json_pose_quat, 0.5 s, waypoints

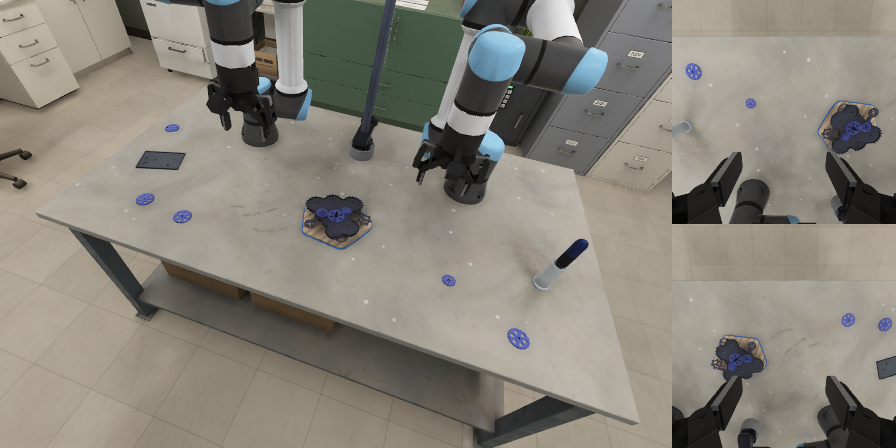R 534 -172 376, 0 0 -100, 0 -100 0, 85. L 488 278 333, -1 0 -100, 0 -100 0, 85. Camera 1088 195 796, -65 -16 -75, -32 95 7
{"right": {"position": [0.534, -0.172, 0.376], "rotation": [0.001, 1.000, 0.000, 0.002], "gripper": 0.085}, "left": {"position": [0.488, 0.278, 0.333], "rotation": [0.000, -1.000, 0.000, 0.004], "gripper": 0.085}}

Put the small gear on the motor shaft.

{"right": {"position": [0.534, -0.188, 0.365], "rotation": [0.001, 1.000, -0.012, 0.002], "gripper": 0.060}, "left": {"position": [0.489, 0.287, 0.313], "rotation": [0.000, -1.000, -0.010, 0.004], "gripper": 0.045}}
